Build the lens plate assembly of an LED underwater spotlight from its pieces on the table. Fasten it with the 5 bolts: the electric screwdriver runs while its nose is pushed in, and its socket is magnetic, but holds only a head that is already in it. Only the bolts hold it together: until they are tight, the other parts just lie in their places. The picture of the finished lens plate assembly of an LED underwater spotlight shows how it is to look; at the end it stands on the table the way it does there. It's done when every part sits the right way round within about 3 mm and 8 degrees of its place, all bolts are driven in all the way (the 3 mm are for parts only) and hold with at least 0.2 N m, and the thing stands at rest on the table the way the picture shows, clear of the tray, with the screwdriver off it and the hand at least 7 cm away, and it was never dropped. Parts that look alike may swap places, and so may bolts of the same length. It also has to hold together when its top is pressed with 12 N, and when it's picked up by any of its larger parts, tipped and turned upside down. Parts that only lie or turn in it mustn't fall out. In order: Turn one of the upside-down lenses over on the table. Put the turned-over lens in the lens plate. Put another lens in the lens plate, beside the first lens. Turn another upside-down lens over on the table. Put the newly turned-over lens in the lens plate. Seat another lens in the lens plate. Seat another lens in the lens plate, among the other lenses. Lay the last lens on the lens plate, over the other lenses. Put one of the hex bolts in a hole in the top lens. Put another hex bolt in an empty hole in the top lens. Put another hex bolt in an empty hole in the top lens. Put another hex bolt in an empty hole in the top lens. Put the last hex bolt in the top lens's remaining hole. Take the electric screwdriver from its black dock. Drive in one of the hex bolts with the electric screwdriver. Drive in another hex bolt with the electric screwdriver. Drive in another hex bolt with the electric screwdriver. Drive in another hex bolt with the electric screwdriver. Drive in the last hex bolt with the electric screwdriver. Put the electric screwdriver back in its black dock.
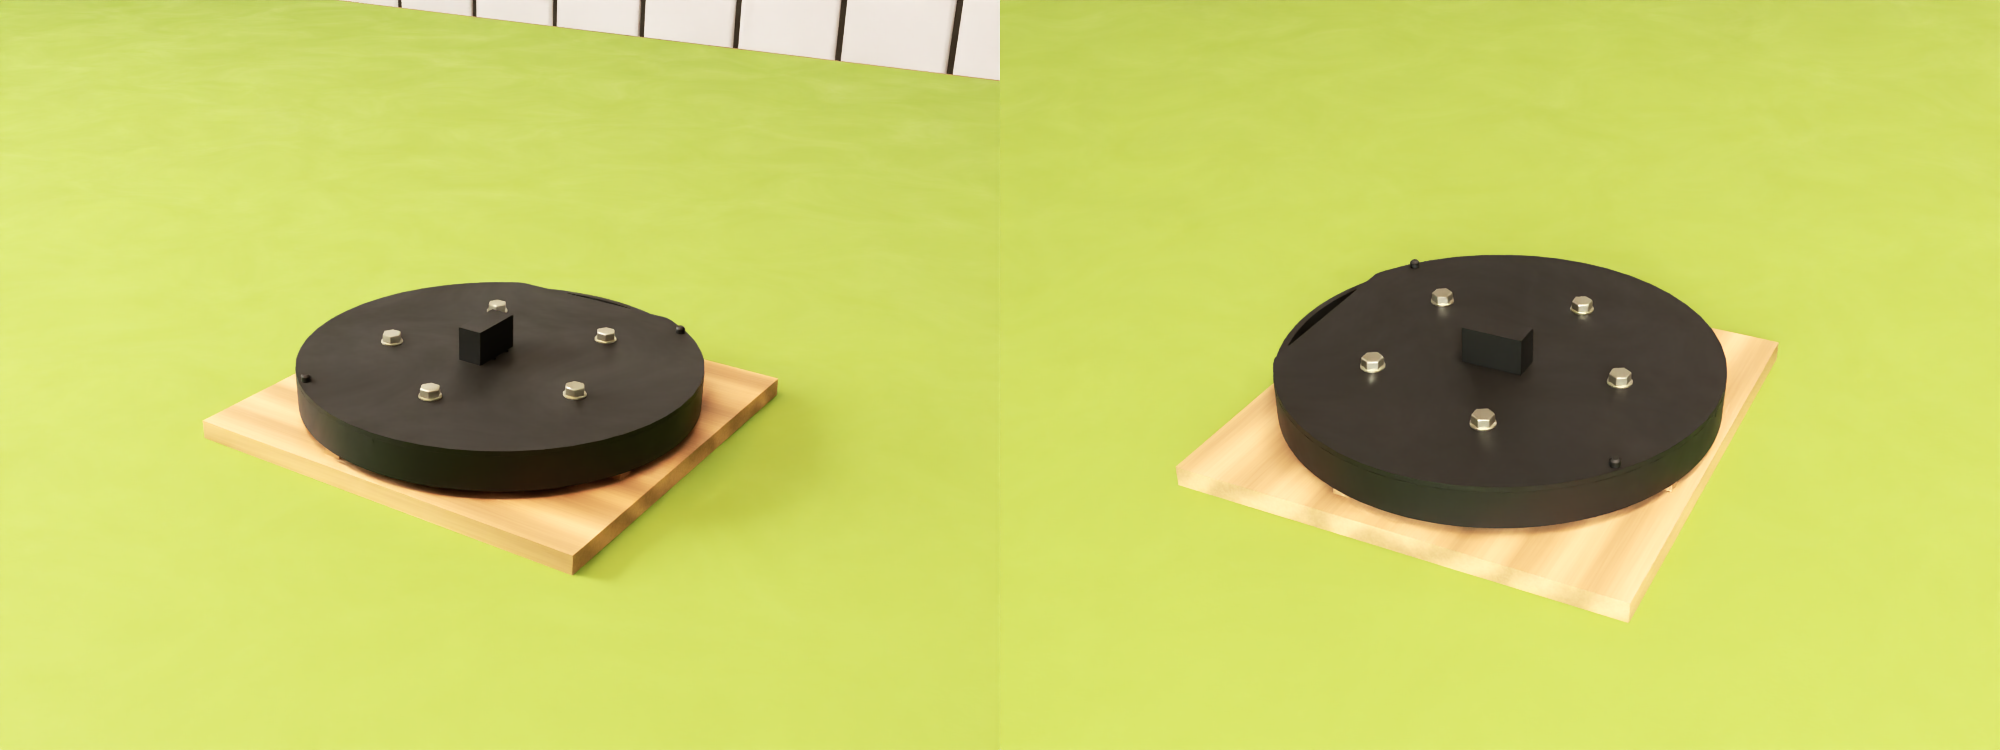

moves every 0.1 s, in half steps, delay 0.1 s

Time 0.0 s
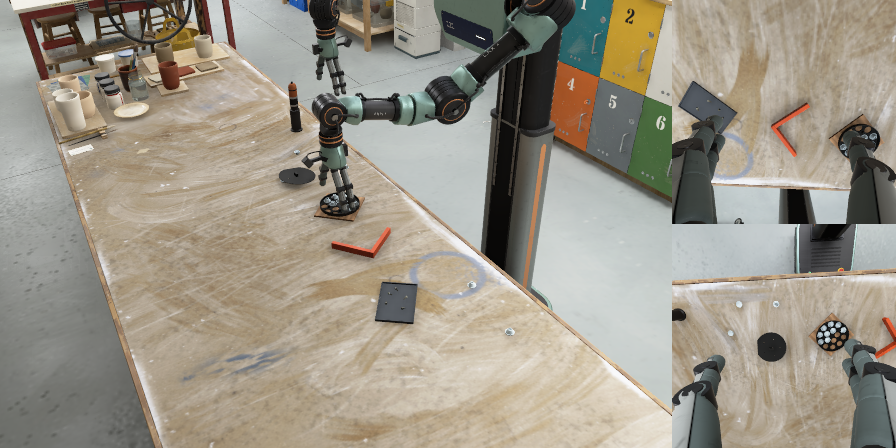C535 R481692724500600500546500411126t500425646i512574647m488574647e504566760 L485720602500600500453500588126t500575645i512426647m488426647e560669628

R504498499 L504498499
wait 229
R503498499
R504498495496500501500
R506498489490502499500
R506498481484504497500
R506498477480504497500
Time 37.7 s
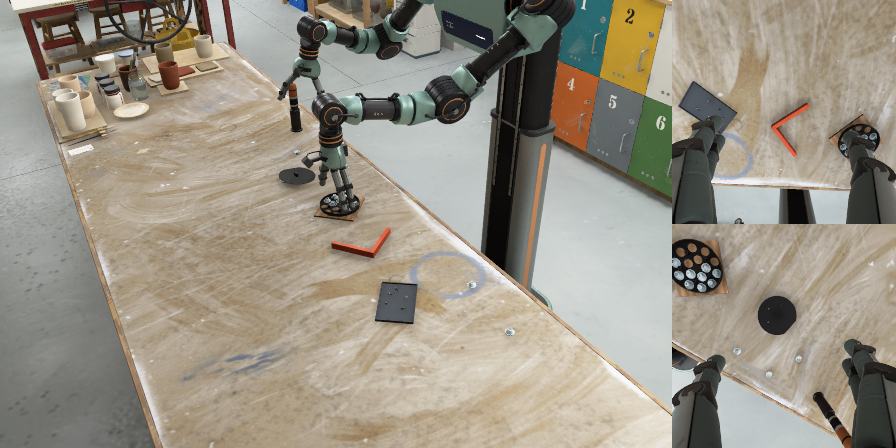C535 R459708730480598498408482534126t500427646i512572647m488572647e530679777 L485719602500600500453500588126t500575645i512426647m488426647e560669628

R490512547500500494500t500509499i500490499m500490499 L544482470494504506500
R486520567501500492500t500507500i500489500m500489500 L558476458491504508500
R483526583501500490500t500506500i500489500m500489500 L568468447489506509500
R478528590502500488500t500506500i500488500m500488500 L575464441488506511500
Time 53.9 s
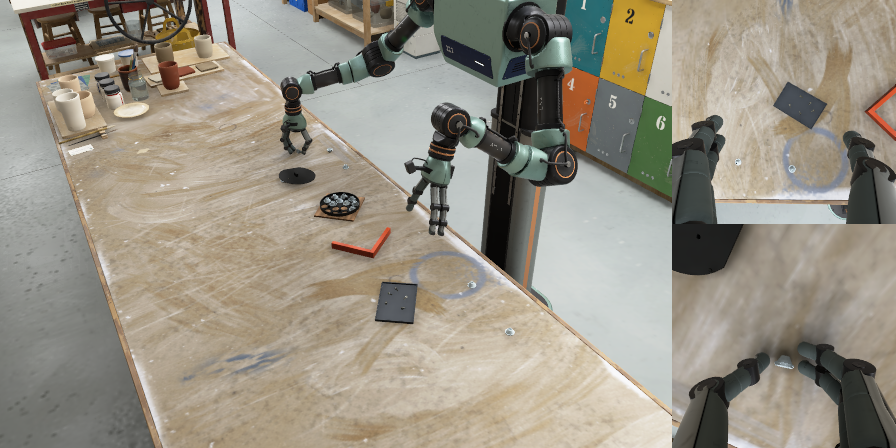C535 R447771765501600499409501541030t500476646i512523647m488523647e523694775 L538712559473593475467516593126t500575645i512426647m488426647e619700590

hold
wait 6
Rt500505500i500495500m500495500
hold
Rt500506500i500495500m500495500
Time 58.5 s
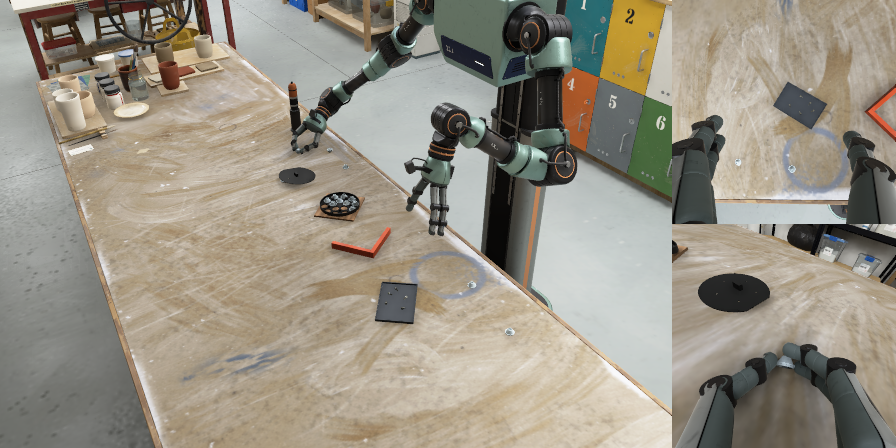C535 R448771768447547430416473546011t500484646i512507646m488518647e538692790 L538712559473593475467516593126t500575645i512426647m488426647e619700590

Rm500496499
Rt500501500m500498499
Rm500499500
Rt500499500i500501500m500501500
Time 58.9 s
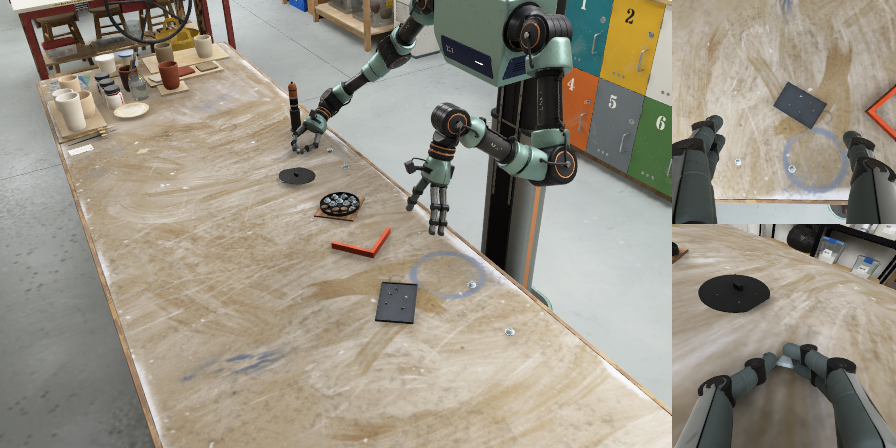C535 R448771767447547430416474547012t500483645i512507646m488518646e538692789 L538712559473593475467516593126t500575645i512426647m488426647e619700590

Rt500498500i500503500m500503500
Rt500496500i500504500m500504500
Rt500494500i500508500m500506500
Rt500494500i500513501
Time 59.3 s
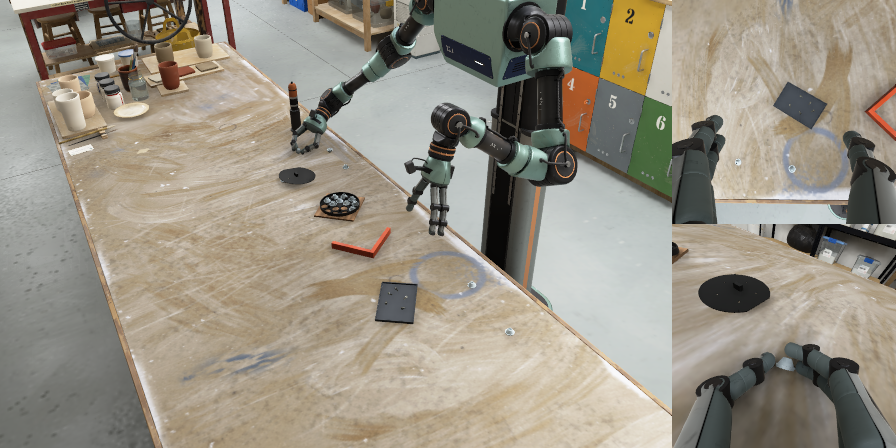C535 R448771767447547430415474546017t500481646i512510646m488521647e538692789 L538712559473593475467516593126t500575645i512426647m488426647e619700590

Rt500496500i500512501m500501500
hold
hold
hold
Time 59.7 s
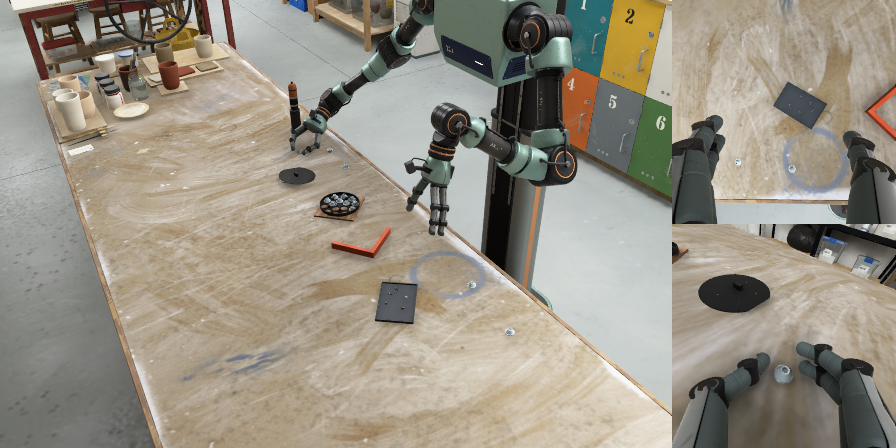C535 R448771767447547430415474546030t500476646i512522647m488523647e538692789 L538712559473593475467516593126t500575645i512426647m488426647e619700590

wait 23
R500496500
R500494500503500499500
R500490500506500496500
R503486499511500493500t500503500i500497500m500498500
R503480499515500488500t500505500i500494500m500495500
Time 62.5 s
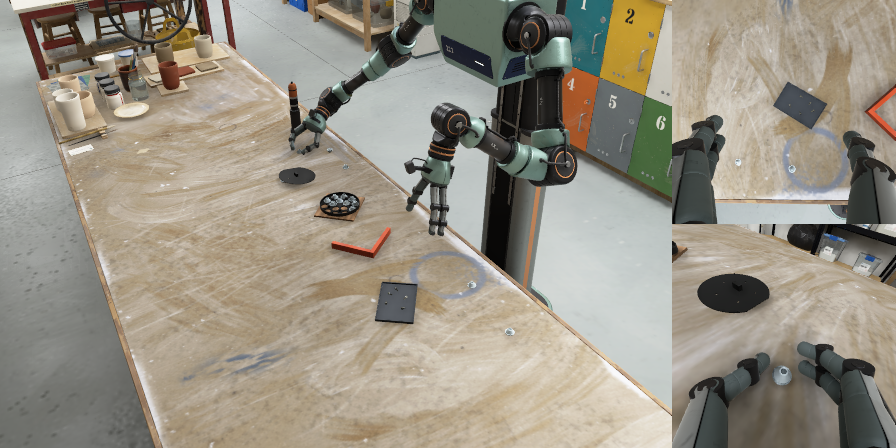C535 R448770767447549431415474546030t500476646i512523647m488523647e538692791 L538712559473593475467516593126t500575645i512426647m488426647e619700590

R503478499520500484500t500505500
R499478496527500477500t500505500i500496500m500495500
R498480493534502473500t500503499i500498499m500498499
R499480491537502470500t500508497i500494498m500494498
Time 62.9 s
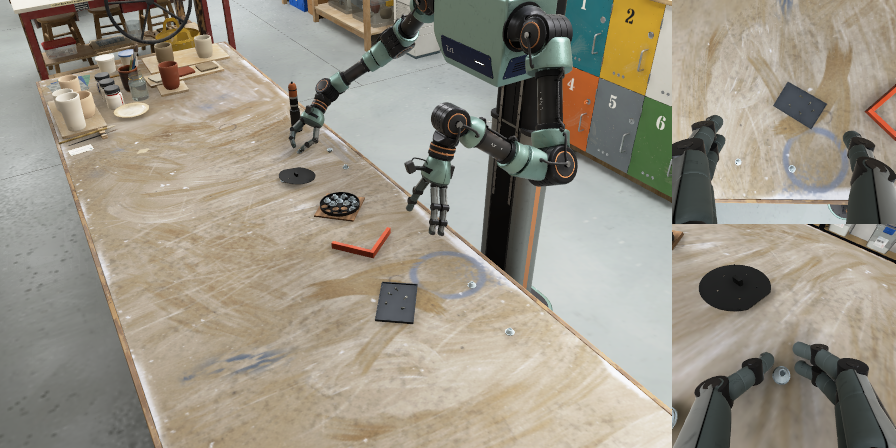C535 R448767767454564439412478543019t500481646i512517647m488519647e541686798 L538712559473593474467516593126t500575645i512426647m488426647e619700590

R498484493538502468500t500512495i500490496m500491497
R497486495538506468500i500491497
R497488497537512470500t500495503i500504502m500502502
R498492499533524471500t500491504i500507503
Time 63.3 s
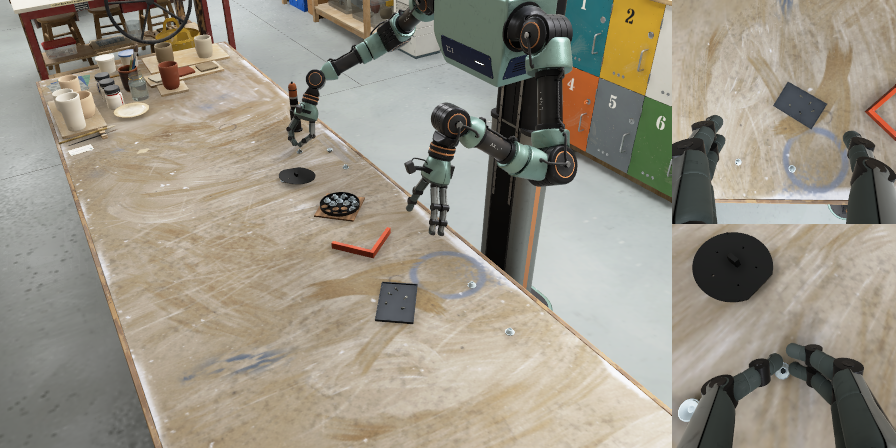C535 R448765766469586460409486539001t500492641i512509644m488511644e538682800 L538712559473593475467516593126t500575645i512426647m488426647e619700590

R497494501526536473500
R499498502518548477500
R499500504513558479500
R499504504508564482500
